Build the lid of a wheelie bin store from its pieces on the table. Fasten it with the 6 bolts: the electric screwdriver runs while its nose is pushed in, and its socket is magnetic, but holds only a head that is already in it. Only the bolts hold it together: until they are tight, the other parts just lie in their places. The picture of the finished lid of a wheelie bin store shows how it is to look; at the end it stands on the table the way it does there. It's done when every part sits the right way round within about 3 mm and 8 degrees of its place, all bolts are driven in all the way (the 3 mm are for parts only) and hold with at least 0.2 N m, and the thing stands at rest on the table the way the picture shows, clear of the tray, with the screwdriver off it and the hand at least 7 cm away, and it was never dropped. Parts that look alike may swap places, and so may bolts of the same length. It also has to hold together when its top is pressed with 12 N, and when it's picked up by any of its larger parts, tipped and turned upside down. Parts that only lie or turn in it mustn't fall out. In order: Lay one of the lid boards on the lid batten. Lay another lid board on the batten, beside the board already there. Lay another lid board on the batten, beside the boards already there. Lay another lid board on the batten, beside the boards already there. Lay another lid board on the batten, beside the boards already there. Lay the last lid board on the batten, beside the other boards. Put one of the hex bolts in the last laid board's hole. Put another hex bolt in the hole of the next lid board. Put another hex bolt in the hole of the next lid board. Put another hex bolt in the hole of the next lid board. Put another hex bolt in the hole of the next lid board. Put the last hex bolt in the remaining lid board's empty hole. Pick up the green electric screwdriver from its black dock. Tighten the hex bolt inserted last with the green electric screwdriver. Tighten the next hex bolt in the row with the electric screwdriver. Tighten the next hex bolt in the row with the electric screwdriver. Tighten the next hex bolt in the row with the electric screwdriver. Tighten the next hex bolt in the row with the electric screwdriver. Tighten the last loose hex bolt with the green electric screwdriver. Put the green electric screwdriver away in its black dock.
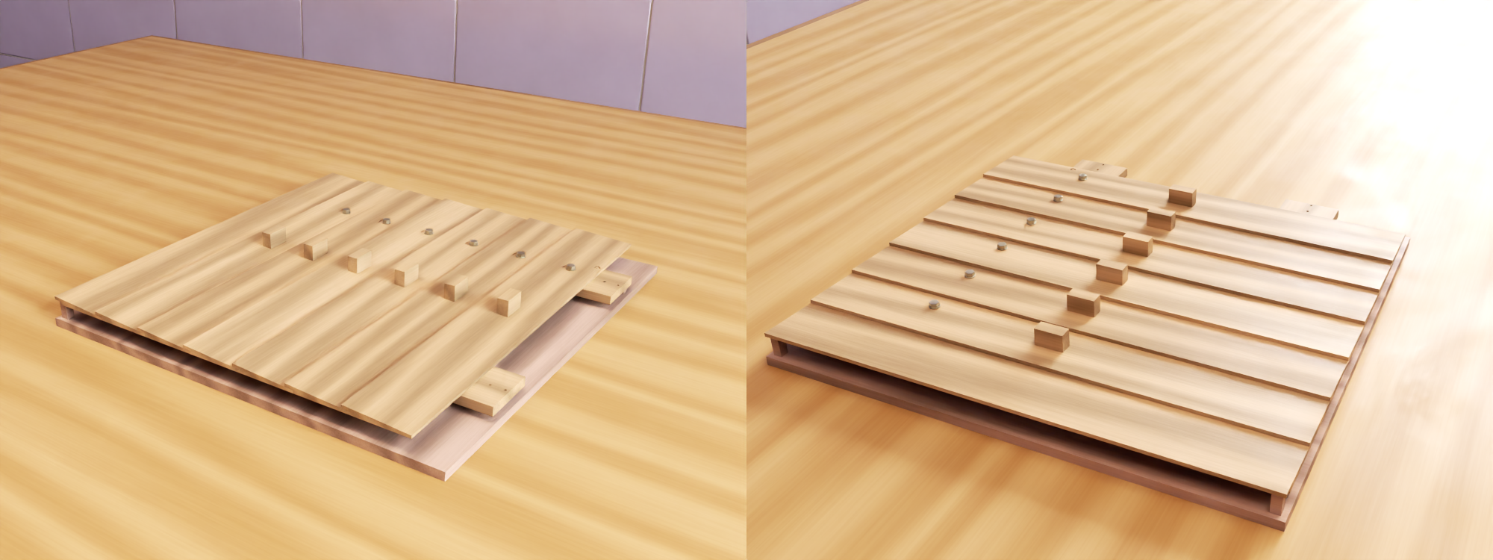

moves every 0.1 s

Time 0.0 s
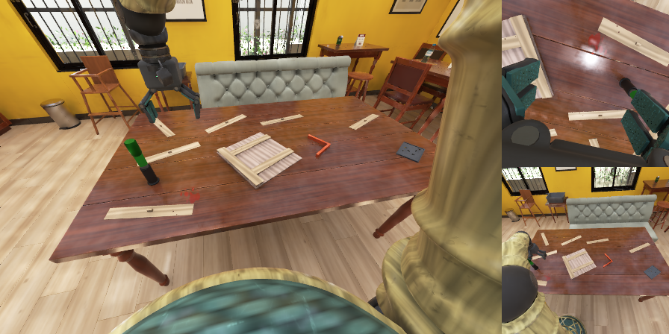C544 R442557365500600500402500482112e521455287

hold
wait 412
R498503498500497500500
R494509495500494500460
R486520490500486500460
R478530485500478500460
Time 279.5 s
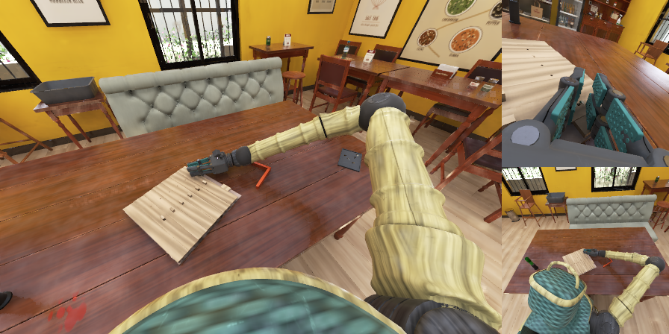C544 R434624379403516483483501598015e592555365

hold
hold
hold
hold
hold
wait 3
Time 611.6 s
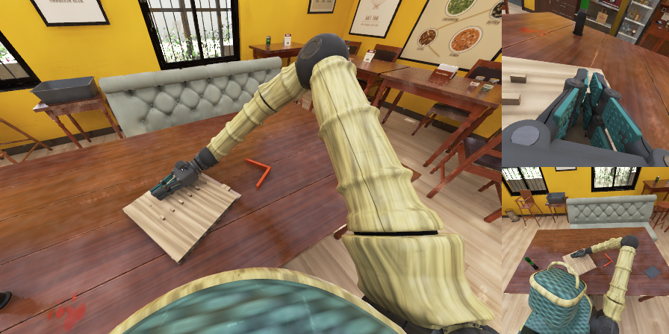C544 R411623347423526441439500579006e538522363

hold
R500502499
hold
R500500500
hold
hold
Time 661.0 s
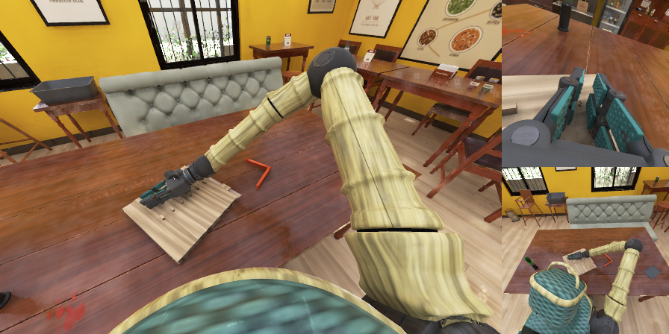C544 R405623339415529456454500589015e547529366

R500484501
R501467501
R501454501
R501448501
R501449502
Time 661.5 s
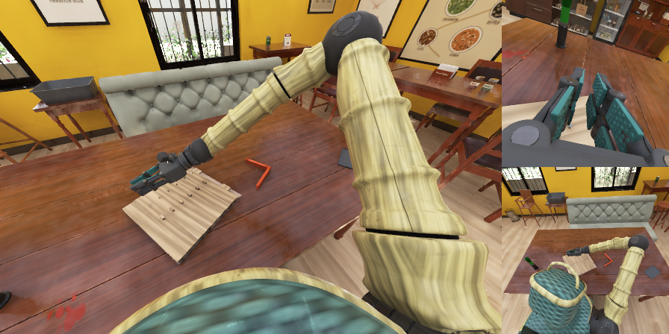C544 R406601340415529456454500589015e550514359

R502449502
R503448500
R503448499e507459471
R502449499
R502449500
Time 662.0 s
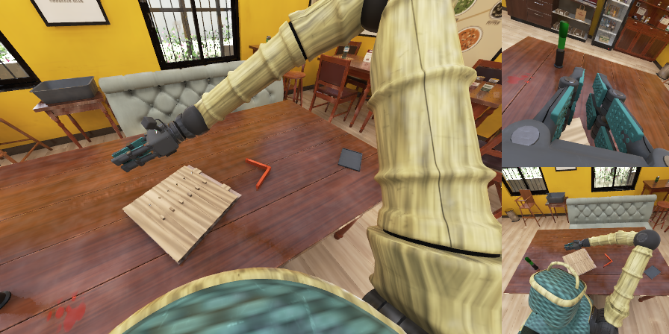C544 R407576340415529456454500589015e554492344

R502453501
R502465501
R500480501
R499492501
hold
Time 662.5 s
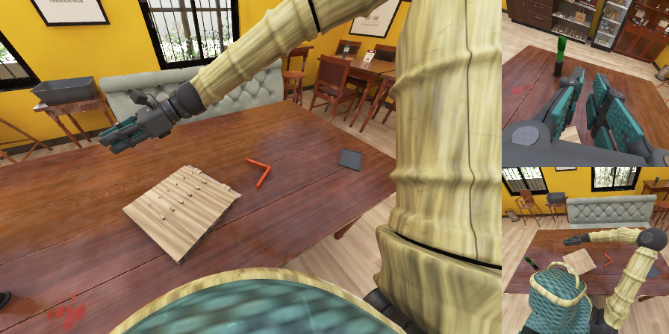C544 R408560340415529456454500589015e556482335

hold
hold
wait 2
R500500500 B500500502
R497500498500499500500 B500500510
R490500492500498500500 B500500523
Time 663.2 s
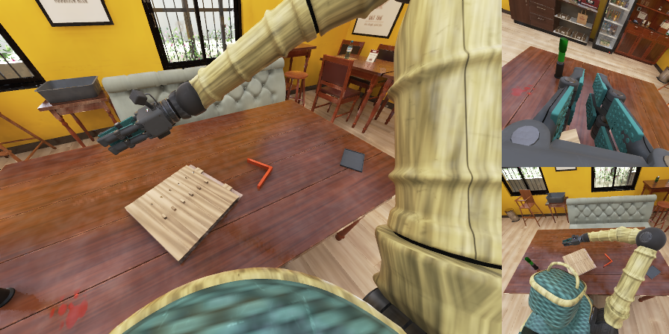C544 R407560340415529455453500588015e556482335

R481501486500496500500 B500500537
R476501482500494500500 B500500550
R476500480500494500500 B500500560
R479500481500495500500 B500500568
R483499484500496500500 B500500572
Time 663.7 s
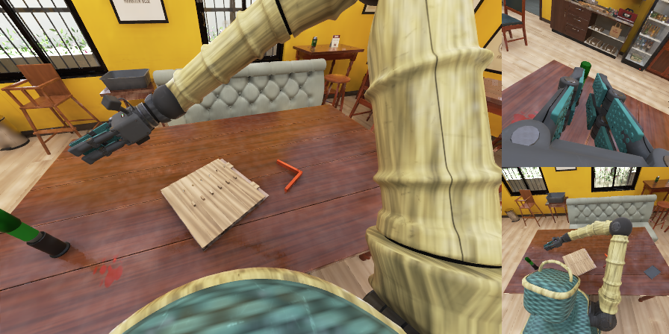C544 R397561331420529448446500584015e544483336

R487499489500497500500 B500500574
R493500494 B500500572
R500500498 B500500567
R506499504500501500500 B500500559
R511500510500503500500 B500500547
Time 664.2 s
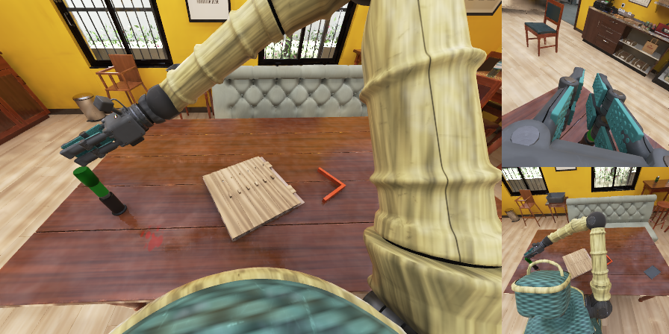C544 R394561329421529446444500583015e541483336

R516500514500504500500 B500500535
R521499518500505500500e521497498 B500500521
R524499520500506500500
R524499518501506500500
R519500514501504500500
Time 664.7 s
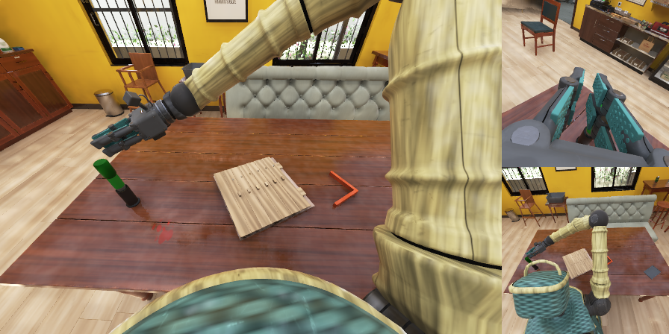C544 R406560339416529455453500588015e552482335

R510500508500502500500
R504501503
hold
hold
R499500500
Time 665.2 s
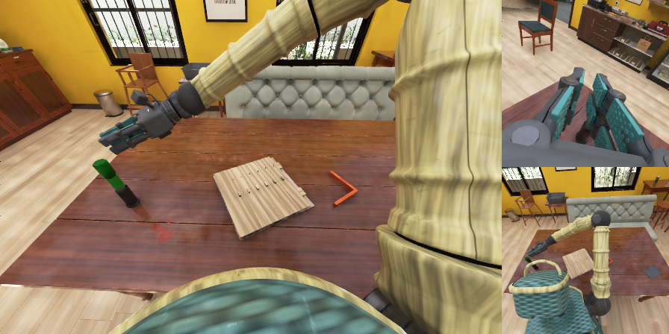C544 R408561340415529456454500589015e556482335

hold
hold
hold
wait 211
R499500500501498499500
R498500500501495498500
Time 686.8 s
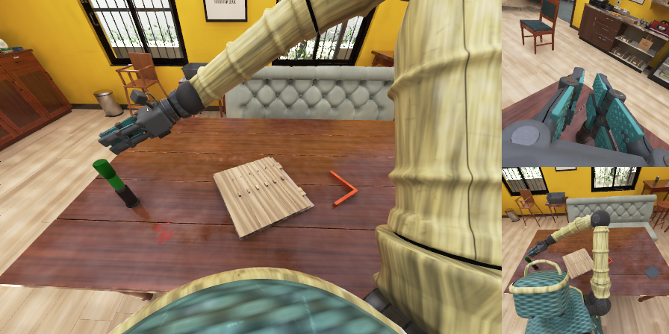C544 R408561340416530455453500588015e555482335

R495500499503487495500
R492501499507477491500
R489503500510471489500
R488503500512468489500
R490503500513467490500
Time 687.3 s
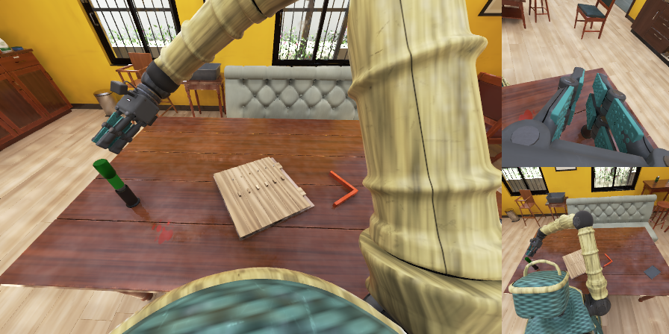C544 R404561340451551429417499556015e530479330

R490503500514467492500
R489503500515466494500
R488502501516466495500
R489502501516466497500
R489502501516466500540
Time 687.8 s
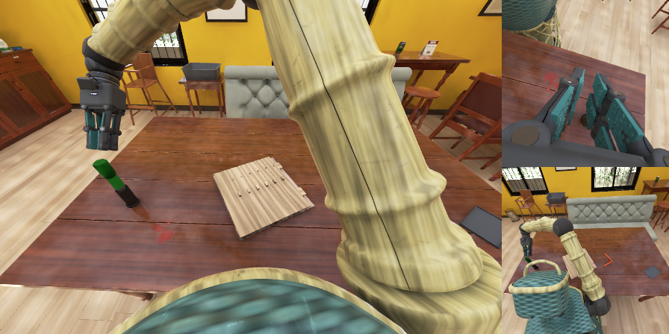C544 R398563341501574433400500498016e501484325

R489502501516467502540e467510490
R489502502516467503538e478511497
R489502502516466506500e487511503
R488502502514466508500e492507501
R488501503513467509500e498505504
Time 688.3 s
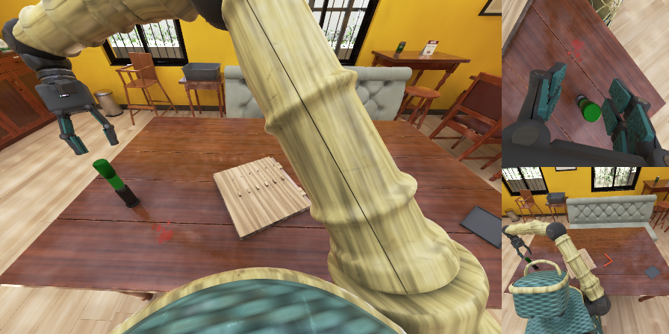C544 R392564343525590466420500440060e490490323

R487500503513467511500
R487501503511467513500e506495499
R487501501509467514500
R487502502507467515500
R486501502506468516500e518498510
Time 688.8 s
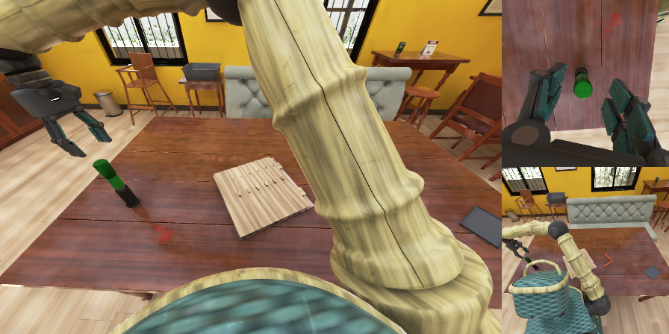C544 R385565345513599495469500405060e493488324

R488504501504472514500
R491509501502479511500
R494513500500487507500
R497514499
R500511499500499501500
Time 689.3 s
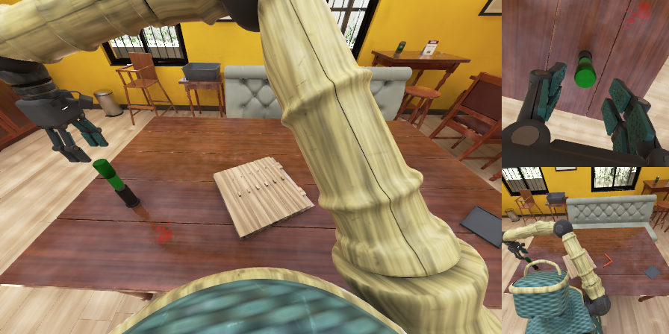C544 R382570345501600500496500400060e499490330

R500506499
R500501500
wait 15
R500501500
R500505500
R500511500
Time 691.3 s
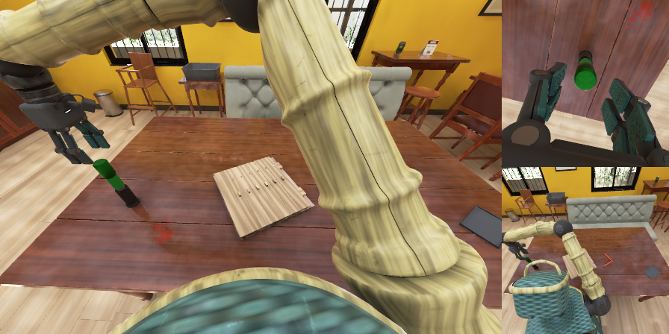C544 R382571345500600500496500400060e499491330

R500522500e498508507
R500531501
R500535500
R500532498
R500522498e497508505
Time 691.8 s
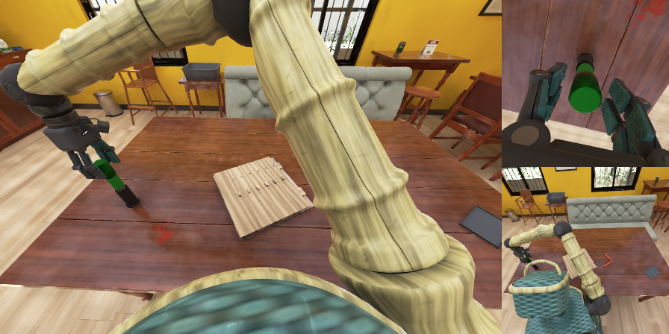C544 R382588345501600500496500400060e496496333

R501513500500500500460
R501506501500500500460
R501502501501500500460
R500500500501500500460
hold
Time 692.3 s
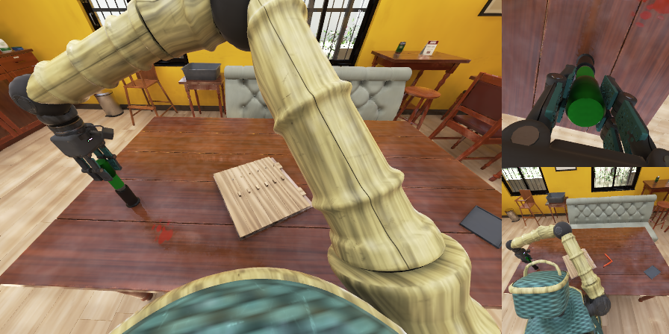C544 R382591345500600500496500400036e496497334

hold
hold
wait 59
R500499500
R500495500
R500486501
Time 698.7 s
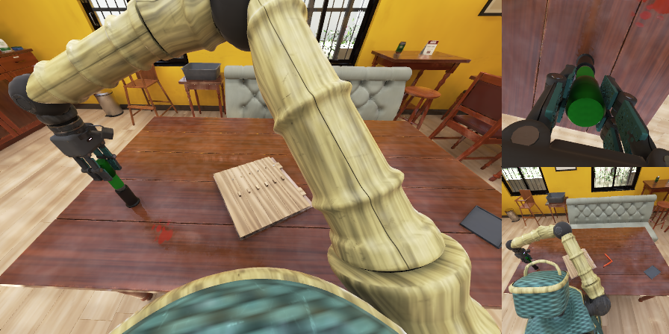C544 R382591345501600500496500400036e496497334

R501470500
R501455499e509487494
R501448499
R502450500
R506459501500498500500
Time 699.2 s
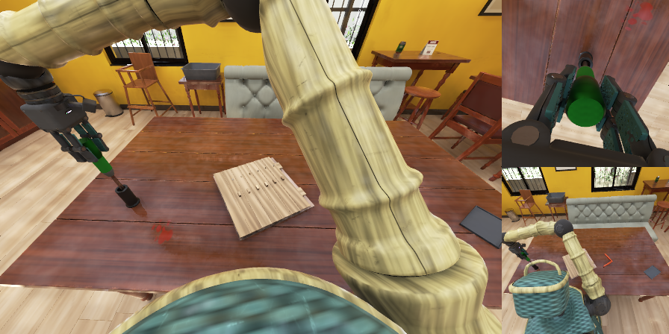C544 R383569345501600501496501400036e500490330

R514472503500496500500
R528488509500494500500e529495510
R540499512499491500500
R548503513499490500500
R550503512500489500500e549498515
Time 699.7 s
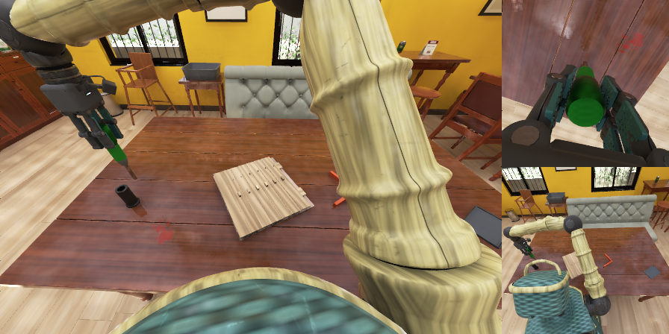C544 R396563348500600500507500400036e517486334

R551502511500489500500
R551503513500489499500
R551503513500490499500e549504512
R550504513500489499500
R551505513499489500500
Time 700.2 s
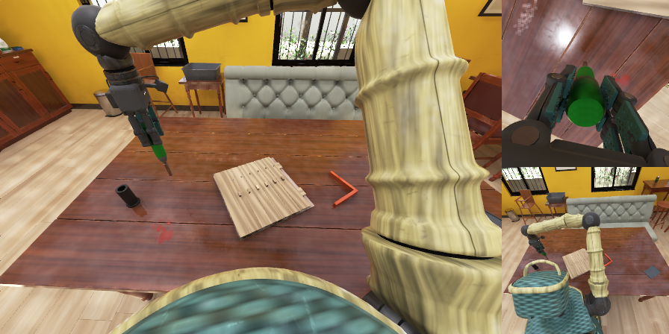C544 R427566356500600501529501404036e544487340

R552506513499489500500e550510508
R553505513500489499500
R553504515500490499500e550512504
R551503513500490499500
R551503512500489499500e549515500
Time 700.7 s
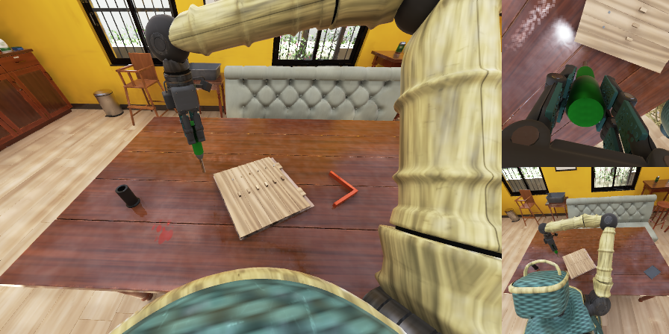C544 R455569362500600500547501412036e572493342

R549504511500489500500
R546507511500490500500
R535516509500493499500
R521523505500495499500e518516505
R509522502
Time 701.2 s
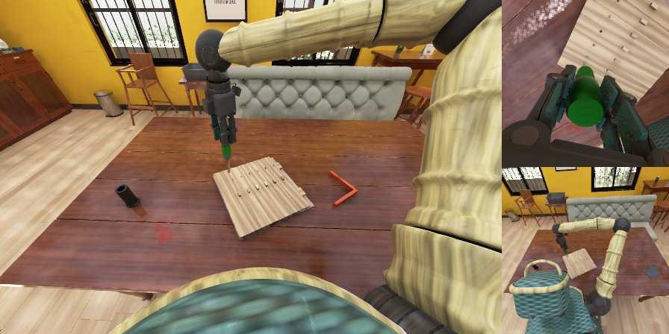C544 R476576367500600501561501421036e592501342

R503515501
R500506499
hold
hold
R500499500
hold
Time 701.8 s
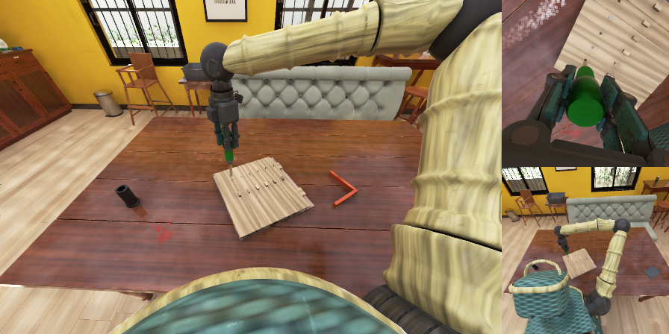C544 R477581367500600500561500421036e593503343

hold
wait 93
R500501501
R501505502499500500500
R501507502
R501507501
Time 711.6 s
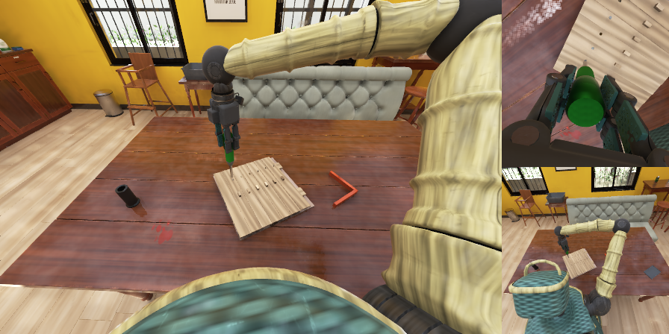C544 R477583368500600499561500421036e593504343

R500505500
R500504500
R500503500
R500502500
R500501499
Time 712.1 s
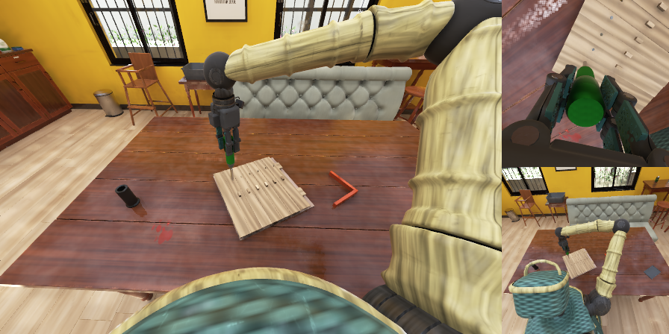C544 R477586368500600499561500421036e593505344

R500501499
hold
R501501500
hold
R501501500
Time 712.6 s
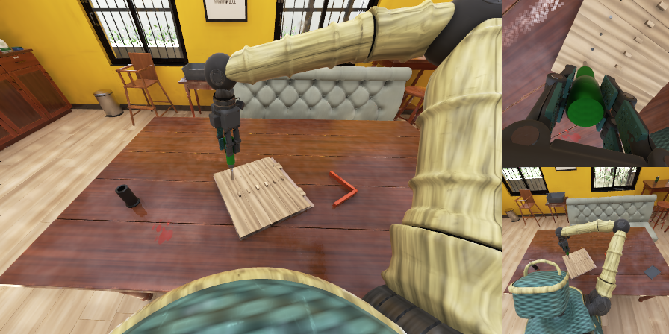C544 R478586368500600499561499421036e593505344

hold
R500501500
hold
hold
hold
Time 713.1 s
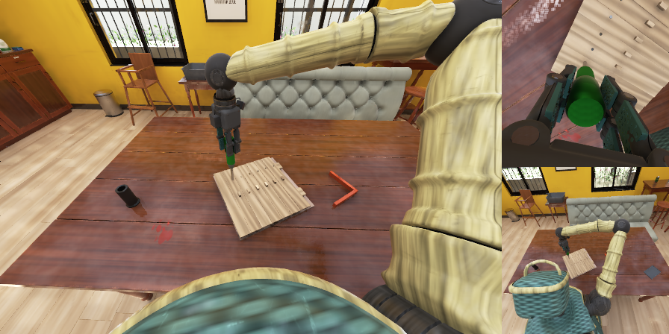C544 R478586368500600499561500421036e594505344

hold
hold
hold
hold
hold
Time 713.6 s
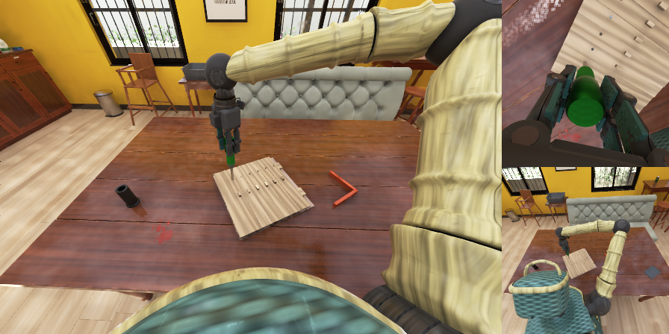C544 R478586368500600499561500421036e594505344

hold
hold
hold
hold
hold
hold
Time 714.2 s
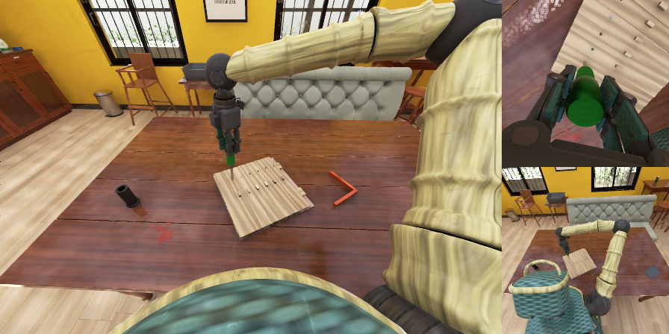C544 R478586368500600499561500421036e594505344

hold
hold
hold
hold
hold
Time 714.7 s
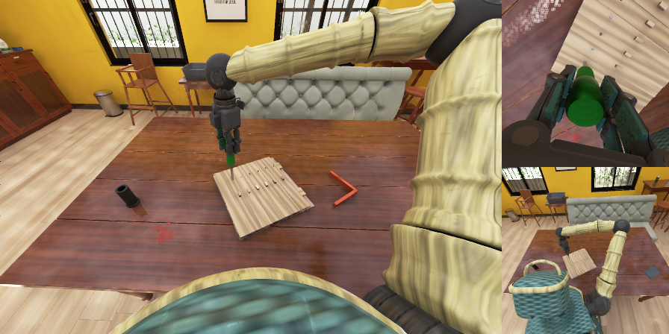C544 R478586368500600499561500421036e594505344

hold
hold
hold
hold
R499500500
R499499500
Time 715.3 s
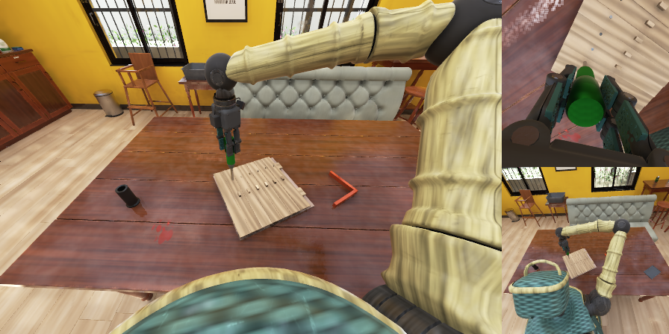C544 R478586368500600499561499421036e593505344

hold
R500500501
hold
R500499500
hold
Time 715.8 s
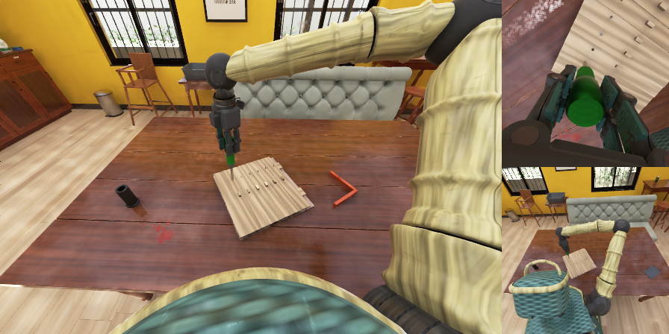C544 R478586368500600499561499421036e593505344

R499500500
hold
hold
hold
hold
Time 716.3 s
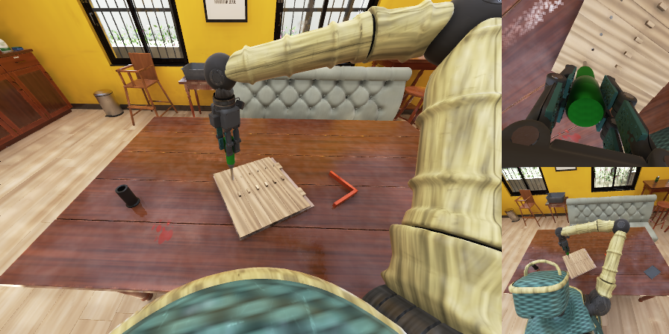C544 R478586368500600499561499421036e593505344

hold
hold
hold
hold
hold
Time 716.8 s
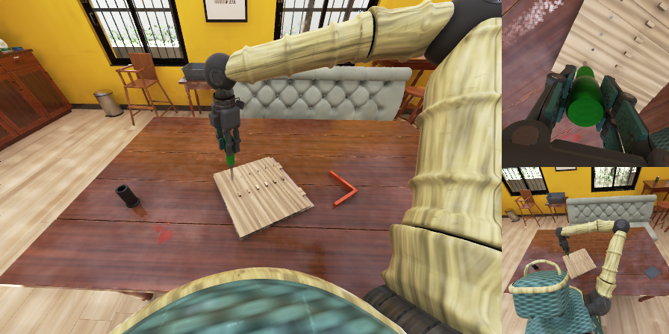C544 R478586368500600499561499421036e593505344

hold
hold
hold
hold
hold
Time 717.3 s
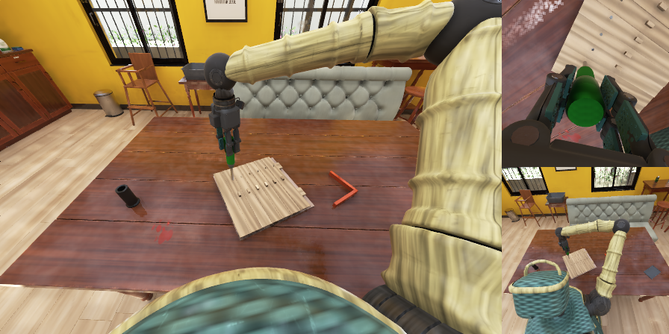C544 R478586368500600499561499421036e593505344

hold
hold
hold
hold
hold
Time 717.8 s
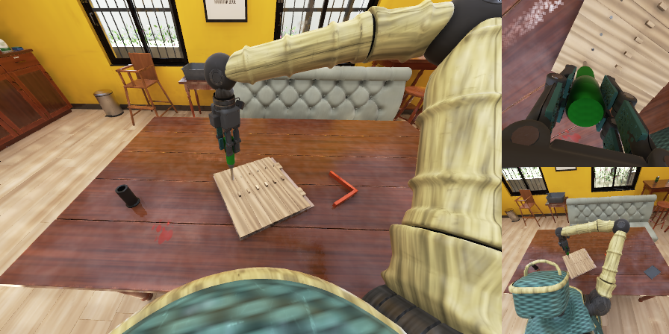C544 R478586368500600499561499421036e593505344

hold
hold
hold
hold
hold
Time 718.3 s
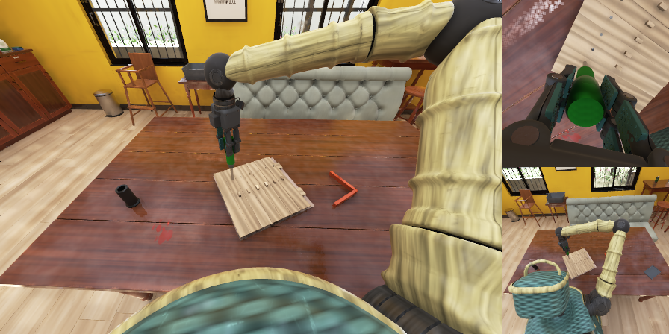C544 R478586368500600499561499421036e593505344

hold
hold
R500499499
R501499499
hold
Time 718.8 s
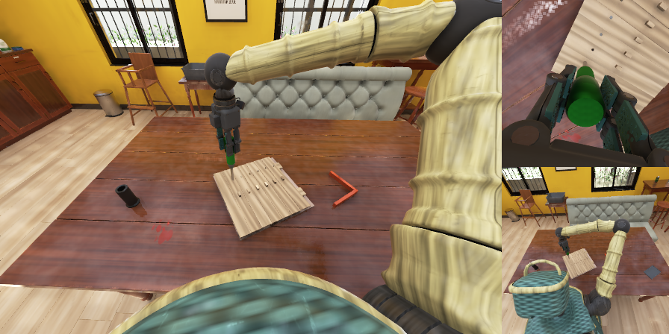C544 R478586368500600500561500421036e593505344

R501499500500500499500
hold
R499500500
hold
hold
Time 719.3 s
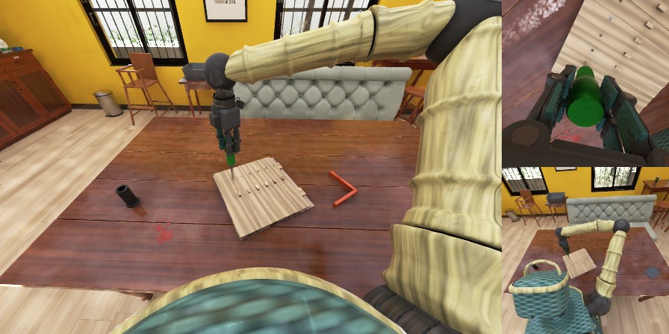C544 R478586368500600500561500421036e593504344

hold
hold
hold
hold
hold
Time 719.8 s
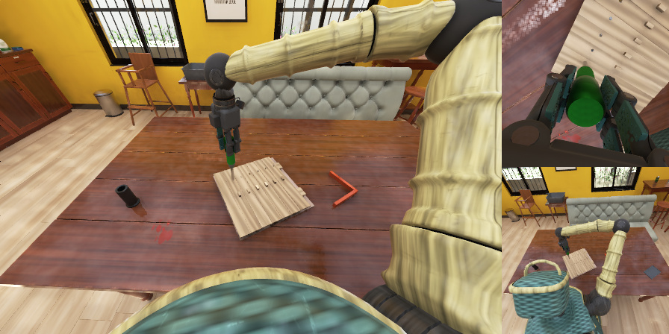C544 R478586368500600500561500421036e593504344

hold
hold
hold
hold
hold
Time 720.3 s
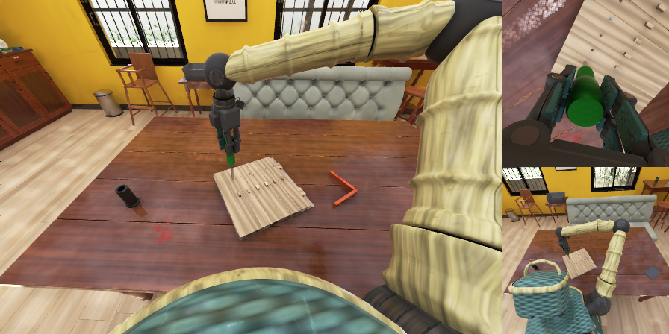C544 R478586368500600500561500421036e593504344

hold
hold
hold
hold
hold
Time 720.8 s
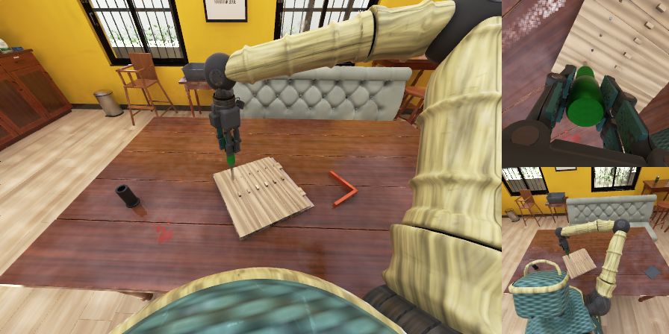C544 R478586368500600500561500421036e593504344

hold
hold
hold
hold
hold
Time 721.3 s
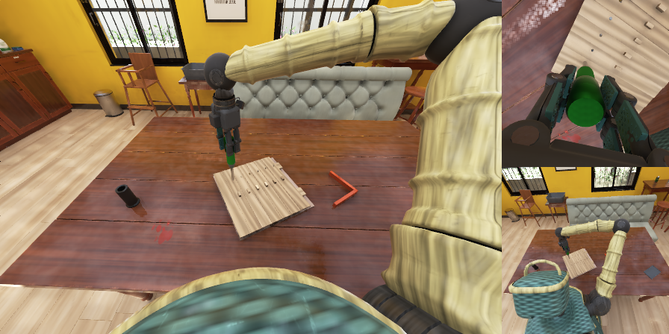C544 R478586368500600500561500421036e593504344

hold
hold
R500498499
R500495499e502502500
R500492499
R500491499
